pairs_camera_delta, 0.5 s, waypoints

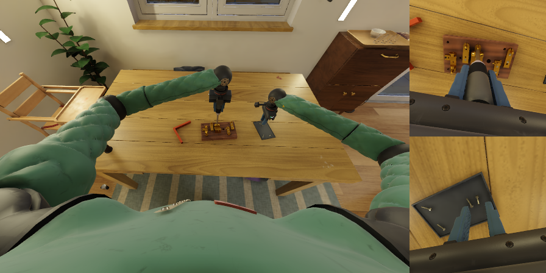R 394 -105 919, 0 54 84, -1 -84 54, 26. L 79 -156 782, 1 53 85, 100 3 -3, 31. Camera 762, 0 -54 -84

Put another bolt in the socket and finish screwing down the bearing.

R: position x=+0 y=+0 z=+0 rotation rx=+0.0 ry=+0.1 rz=+0.0 | L: position x=-1 y=+2 z=+3 rotation rx=+0.1 ry=-0.2 rz=+0.2 grip=-10
